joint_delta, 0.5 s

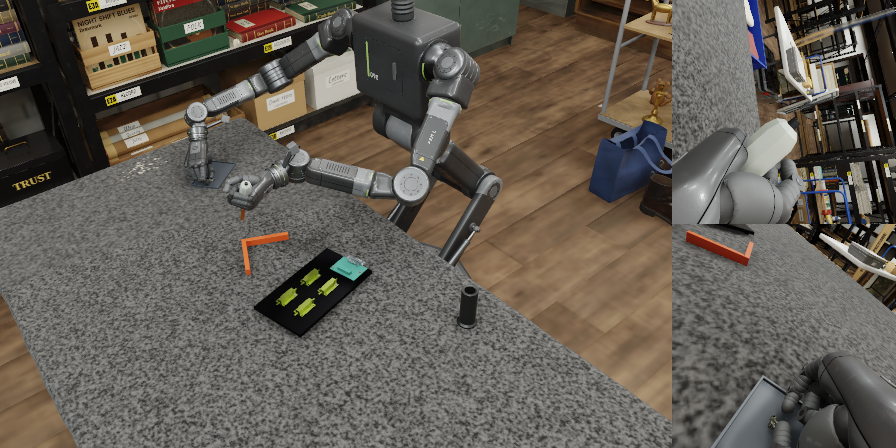R joints 36 45 -29 62 94 -65 -55, 517 -354 2, -7 22 -97, 72 69 10, 1, tips 18 35 106, 19 59 108, 6 43 74, -10 40 66, -22 39 60. L joints 46 16 -55 86 144 54 12, 670 49 257, 81 -52 25, -58 -72 37, 0, tips 34 -65 102, 20 -41 64, 5 -39 65, -10 -35 61, -22 -33 58. Torso joints 293. Base. Camera 1223 1295 1155, -46 -64 -61, -78 62 -5

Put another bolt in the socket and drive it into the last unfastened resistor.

R500499500499500500499501t499500500i500499500m500500500r500500500l500500500 L501500500501505502496500t500500500i500494493m500492495r499492494l500494492 B500500500
